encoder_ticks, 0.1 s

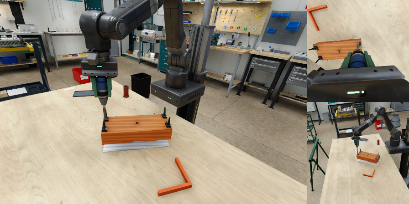R joints -15 41 72 0 67 -41, 618 86 298, 1 0 -100, 83 -55 0, 36. Torso joints 533. Base. Camera 856 570 552, -64 -61 -48, -71 70 7
1874,2518,2864,2047,2805,1581,36,533,0,0,2048

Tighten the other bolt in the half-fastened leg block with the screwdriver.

1875,2529,2879,2047,2780,1580,27,533,0,0,2048
